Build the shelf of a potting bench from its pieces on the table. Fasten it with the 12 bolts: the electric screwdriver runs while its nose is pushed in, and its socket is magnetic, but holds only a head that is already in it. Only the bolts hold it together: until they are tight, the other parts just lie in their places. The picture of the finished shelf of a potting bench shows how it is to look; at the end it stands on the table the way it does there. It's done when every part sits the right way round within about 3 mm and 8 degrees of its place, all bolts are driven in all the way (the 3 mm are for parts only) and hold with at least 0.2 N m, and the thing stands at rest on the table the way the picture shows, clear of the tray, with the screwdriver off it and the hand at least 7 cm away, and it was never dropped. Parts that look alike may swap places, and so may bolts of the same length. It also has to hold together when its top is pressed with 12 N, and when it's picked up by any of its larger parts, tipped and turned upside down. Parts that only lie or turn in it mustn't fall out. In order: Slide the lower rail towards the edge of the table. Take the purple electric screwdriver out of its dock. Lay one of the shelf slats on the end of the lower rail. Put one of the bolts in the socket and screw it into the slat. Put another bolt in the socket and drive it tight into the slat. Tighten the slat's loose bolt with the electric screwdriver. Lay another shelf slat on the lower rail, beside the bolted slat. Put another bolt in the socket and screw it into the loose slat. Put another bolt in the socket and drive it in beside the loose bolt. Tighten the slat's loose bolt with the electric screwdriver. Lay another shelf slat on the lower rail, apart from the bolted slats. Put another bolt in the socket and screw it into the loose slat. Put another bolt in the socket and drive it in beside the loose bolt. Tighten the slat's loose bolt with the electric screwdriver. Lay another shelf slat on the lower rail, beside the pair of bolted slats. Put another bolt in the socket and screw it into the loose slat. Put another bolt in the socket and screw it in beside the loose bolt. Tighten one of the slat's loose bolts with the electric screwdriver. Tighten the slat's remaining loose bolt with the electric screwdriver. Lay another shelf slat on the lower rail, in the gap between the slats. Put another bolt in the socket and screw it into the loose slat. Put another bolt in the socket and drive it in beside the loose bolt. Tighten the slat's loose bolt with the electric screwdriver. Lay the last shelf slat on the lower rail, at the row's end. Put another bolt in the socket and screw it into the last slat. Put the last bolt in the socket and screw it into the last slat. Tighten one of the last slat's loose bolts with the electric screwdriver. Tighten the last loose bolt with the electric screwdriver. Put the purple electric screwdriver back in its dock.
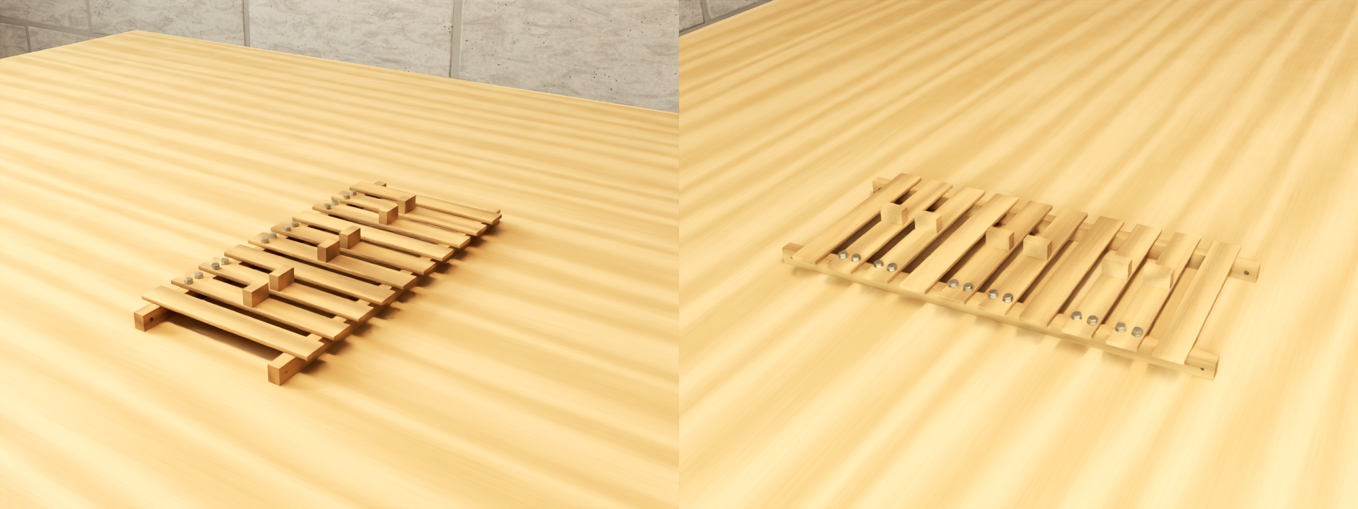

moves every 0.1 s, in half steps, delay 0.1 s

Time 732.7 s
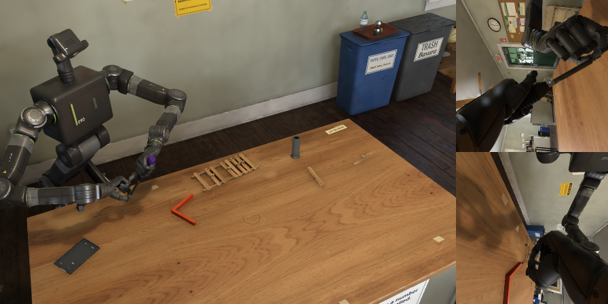C537 R385777558574566511491492599000t518539606i519551608m507545563r490543556l478542551e278740527 L410748546533557425573535559000t565404579i521470575m505473564r489475560l471455574e424731673

Ri500501500
Rt500498500i500502500
Rt500497500i500503500
Rt500495500i500504500
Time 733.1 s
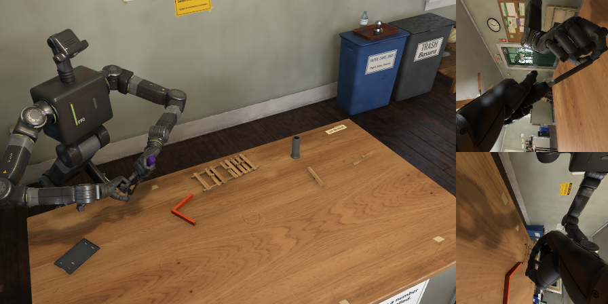C537 R386777558574566511492492599000t518538606i519552608m507545563r490543556l478542551e278740527 L410749546533557425573535559000t565404579i521470575m505473564r489475560l471455574e424731673

Rt499493500i499507500m500499505r500498503l501498503
Rm500499506r500499503l500499503
Rt500499500m500500506r500498506l500499504
Rt500502500m500500506r500499503l500499502
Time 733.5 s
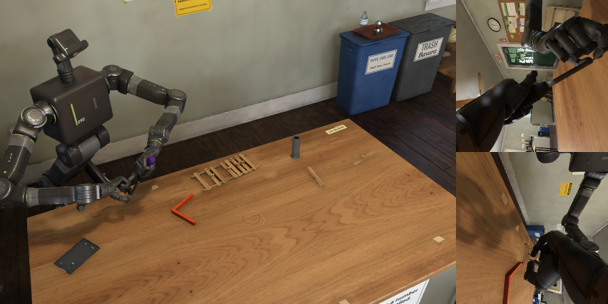C537 R386777558574566511492492599005t517532606i519559608m507544567r490542559l478541553e278740527 L410749546533557425573535559000t565404579i521470575m505473564r489475560l471455574e424732673

Rm500499505r500500502l501498504
Rm500500502r500500502
Rm500500502
Rr500500502l501500502
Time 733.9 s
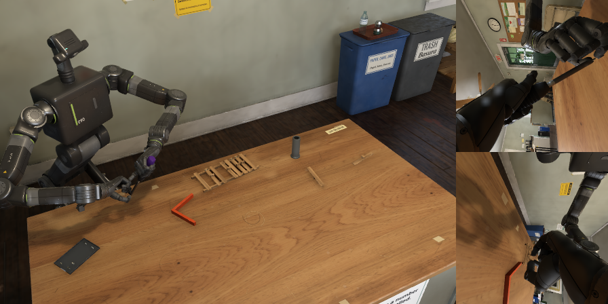C537 R386777558574566511492492599004t517533606i518560608m507544572r490541563l479539558e278740527 L410749546533557425573535559000t565404579i521470575m505473564r489475560l471455574e424732673

Rr500500502
hold
Rl500500501
Rr500499501 B503504506
B510514520
B519527537
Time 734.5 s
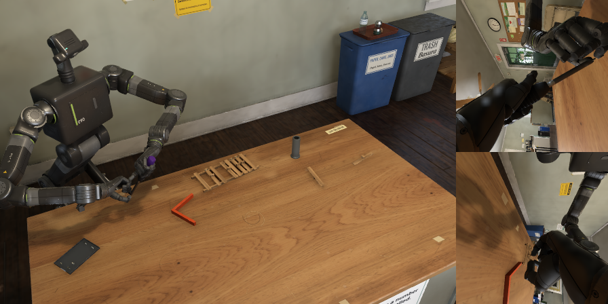C537 R386777558574566512491492599003t517534606i518560608m507544574r490541565l479539560e279740527 L410749547534557425573535559000t565404579i521470575m505473564r489475560l471455574e425732674

B527538552
B532546562
B533549567
B532549566
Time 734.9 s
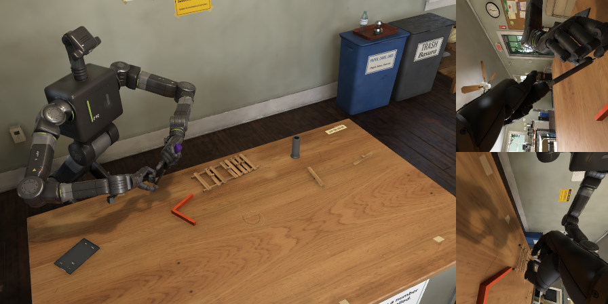C537 R415777576572566522478492597003t517534606i518560608m507544574r490540566l479539560e313740531 L441749568544557430564535569000t565404579i521470575m505473564r489475560l471455574e437732696

B529543559
B523533546
B515521530
hold
